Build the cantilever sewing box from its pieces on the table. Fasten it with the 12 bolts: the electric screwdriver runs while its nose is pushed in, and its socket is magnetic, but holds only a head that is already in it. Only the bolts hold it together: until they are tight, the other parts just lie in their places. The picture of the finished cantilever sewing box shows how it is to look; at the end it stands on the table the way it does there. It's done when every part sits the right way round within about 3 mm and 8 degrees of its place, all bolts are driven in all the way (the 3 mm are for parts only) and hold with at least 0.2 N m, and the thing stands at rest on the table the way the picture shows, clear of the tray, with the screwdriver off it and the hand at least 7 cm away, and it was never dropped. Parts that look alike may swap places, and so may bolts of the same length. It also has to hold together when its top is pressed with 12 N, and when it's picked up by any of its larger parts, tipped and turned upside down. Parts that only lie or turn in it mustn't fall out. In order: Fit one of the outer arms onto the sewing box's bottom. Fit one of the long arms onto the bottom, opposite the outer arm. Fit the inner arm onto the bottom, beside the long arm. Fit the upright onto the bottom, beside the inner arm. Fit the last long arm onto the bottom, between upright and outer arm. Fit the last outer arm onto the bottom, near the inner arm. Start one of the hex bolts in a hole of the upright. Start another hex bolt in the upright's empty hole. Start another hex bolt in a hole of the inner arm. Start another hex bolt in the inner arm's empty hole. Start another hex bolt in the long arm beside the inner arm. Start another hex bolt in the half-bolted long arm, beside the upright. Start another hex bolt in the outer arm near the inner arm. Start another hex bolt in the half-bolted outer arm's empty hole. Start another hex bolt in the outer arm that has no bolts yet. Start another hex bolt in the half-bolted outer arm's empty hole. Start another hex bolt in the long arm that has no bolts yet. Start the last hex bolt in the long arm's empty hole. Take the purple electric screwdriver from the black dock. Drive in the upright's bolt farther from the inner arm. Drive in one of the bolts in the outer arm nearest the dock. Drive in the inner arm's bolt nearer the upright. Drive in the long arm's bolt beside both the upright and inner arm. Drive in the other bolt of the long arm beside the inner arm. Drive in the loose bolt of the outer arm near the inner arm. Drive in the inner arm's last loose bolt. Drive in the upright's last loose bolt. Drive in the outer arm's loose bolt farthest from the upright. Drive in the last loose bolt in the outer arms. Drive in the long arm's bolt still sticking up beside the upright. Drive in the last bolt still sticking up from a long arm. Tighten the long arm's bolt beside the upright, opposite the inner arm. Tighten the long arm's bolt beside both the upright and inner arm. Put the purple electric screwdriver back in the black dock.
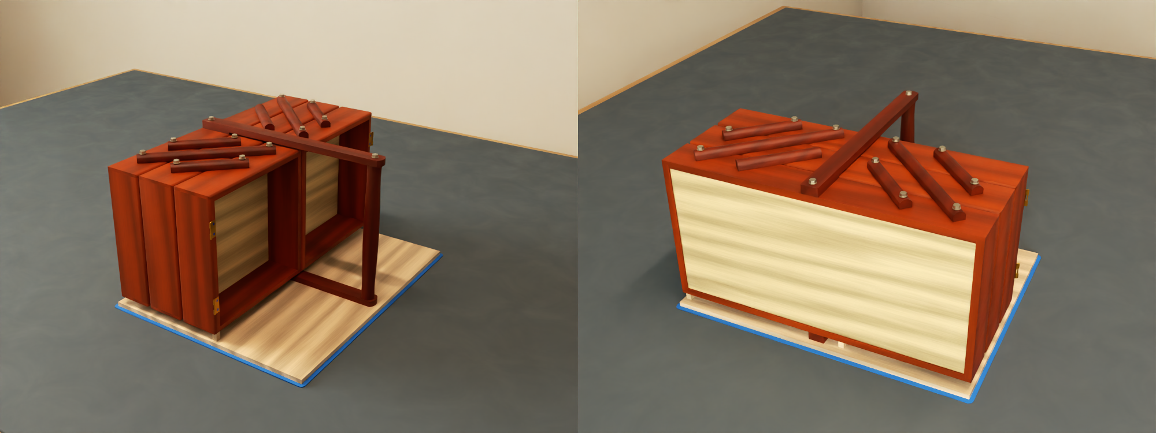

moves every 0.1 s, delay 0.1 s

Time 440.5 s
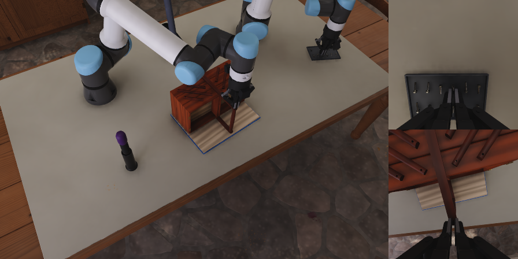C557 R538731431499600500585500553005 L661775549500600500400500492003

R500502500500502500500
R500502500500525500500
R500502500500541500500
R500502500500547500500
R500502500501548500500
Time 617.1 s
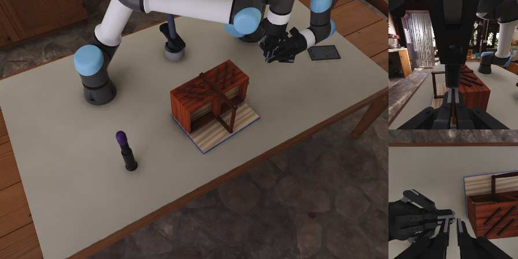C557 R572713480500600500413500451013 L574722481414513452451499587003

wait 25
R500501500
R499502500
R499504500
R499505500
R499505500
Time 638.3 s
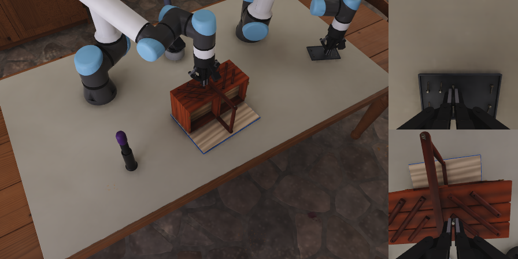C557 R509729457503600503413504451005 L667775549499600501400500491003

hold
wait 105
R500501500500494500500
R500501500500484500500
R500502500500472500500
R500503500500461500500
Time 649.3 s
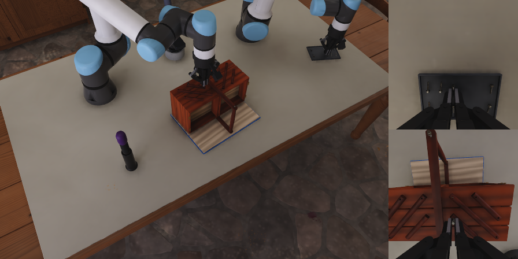C557 R509730457502600504422504437005 L667775549500600501400500491003

R500503500500455500500
R500503499500453500500
R500502500499453500500
R500502500499453500500
R500502501499452500500
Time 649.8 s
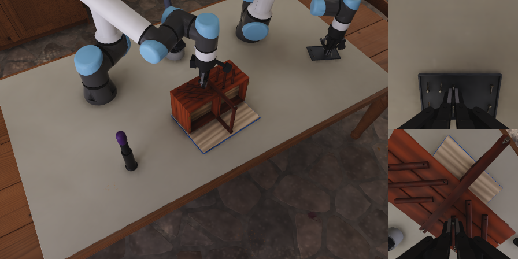C557 R509731457498600504495504400005 L667775549500600501400500492003

R500502501500452500500
R500501501500453500500
R500501500500453500500
R500501500500453500500
R500501500499453500500
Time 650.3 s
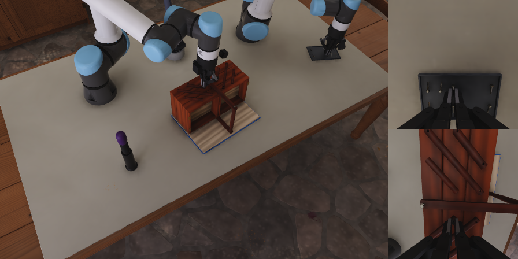C557 R509731458495600502574505433005 L667775549500600501400500492003

R500501500499453500500
R500501500499453500500
R500502500500453500500
R499502500500453500500
R499502500500453499500
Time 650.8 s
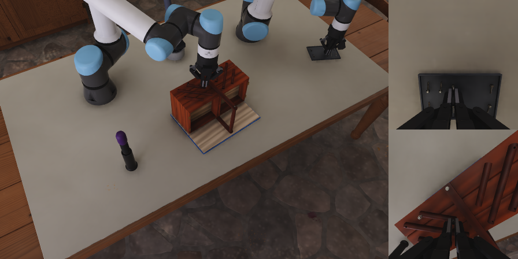C557 R509731458495600498599505516005 L667775549499600501400500492003

R499502500499453499500
R500502499499465500500
R500502499500484501500
R500502499500508500500
R500502499500531500500
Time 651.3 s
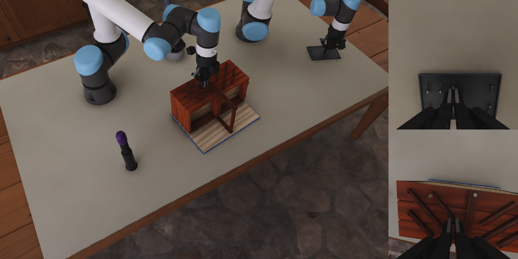C557 R509731458497600496577504564005 L667775549499600501400500492003

R500502499500544500500
R500502499500547500500
R500502499500548500500
R500501499500548501500
R500501499500548501500
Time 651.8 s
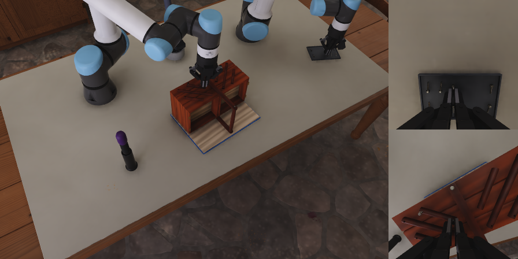C557 R509731458495600500599505484005 L667775549500600501400500491003

R500501499500547500500
R499502499500547500500
R499502500500548500500
R499502500500548500500
R499501500500548501500
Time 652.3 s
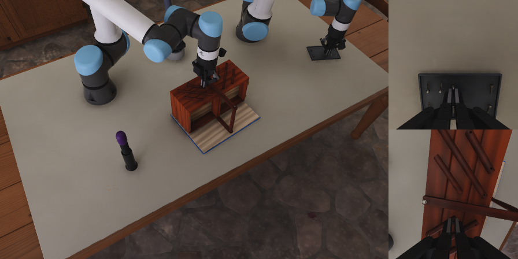C557 R509731457497600503558504419005 L667775549500600501400500492003

R500501500501548501500
R500501500501547500500
R499501500501547500500
R500501500500548500500
R500501500501547501500
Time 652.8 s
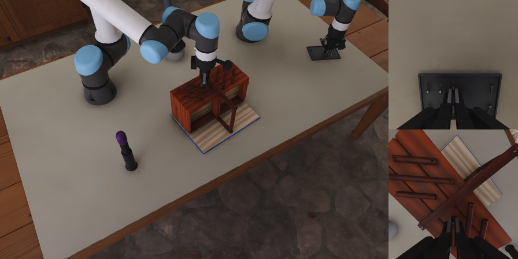C557 R509731457500600504465504406005 L667775549500600501400500491003

R500501500501546500500
R500501500500546500500
R500501500500547500500
R500501500501546500500
R500501500501547500500
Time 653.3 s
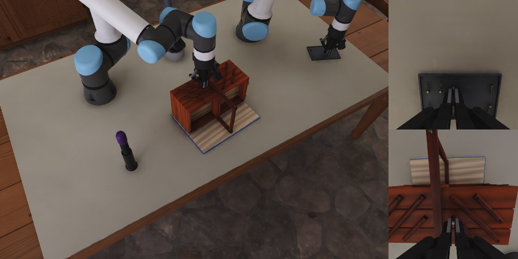C557 R509731457503600503409504458005 L667775549500600501400500491003

R500501500500547500500
R500501500500547500500
R500501500501547500500
R500501500500547500500
R500501500500547500500
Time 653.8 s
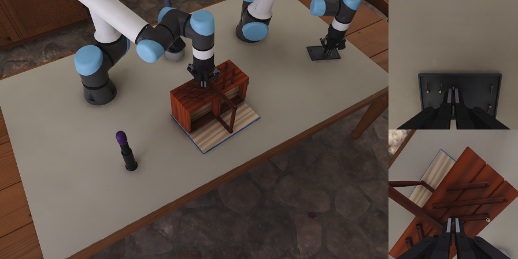C557 R509731458504600499414504551005 L667775549499600501400500491003

R500501500500547500500
R500501500500546500500
R500501500500546500500
R500501500500546500500
R500501499500546500500
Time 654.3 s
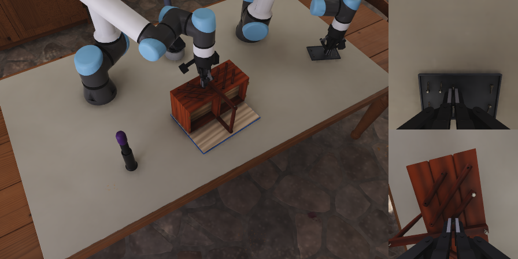C557 R509731458502600496476504597005 L667775549500600501400500491003

R500501499500541500500
R500501499500531500500
R500501499500519500500
R500500499
R500499499
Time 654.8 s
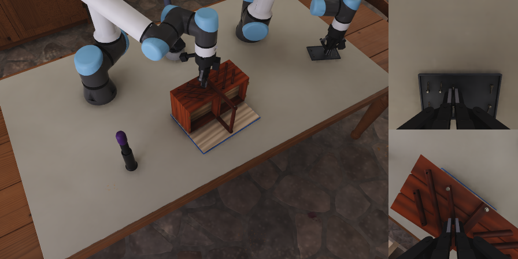C557 R509731458500600496533504594005 L667775549500600501400500492003

R500498500
hold
hold
hold
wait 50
R500498499500500500514
